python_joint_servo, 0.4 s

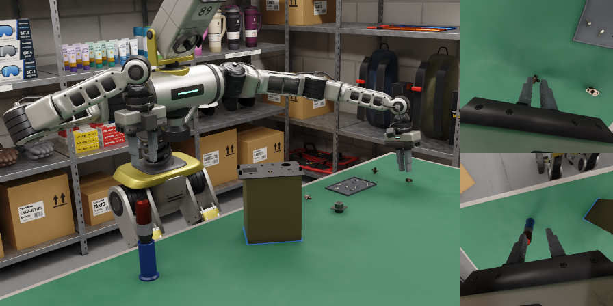R joints 90 72 -63 122 -75 112 -127, 331 -300 1032, 0 0 -100, 0 100 0, 38. L joints 66 66 -74 44 -86 71 -119, 468 611 810, 18 -3 -98, -98 7 -19, 16. Torso joints 364. Base. Camera 1397 -947 1420, -73 62 -30, 66 75 -4
right.servo_j([1.564, 1.259, -1.099, 2.137, -1.308, 1.962, -2.210])
right.gripper.move(0.038)
left.servo_j([1.159, 1.157, -1.284, 0.769, -1.509, 1.235, -2.081])
left.gripper.move(0.016)
torso.move(0.364)
base.move(0.000, 0.000, 0.000)

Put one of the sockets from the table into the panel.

left.servo_j([1.136, 1.147, -1.280, 0.754, -1.497, 1.208, -2.171])
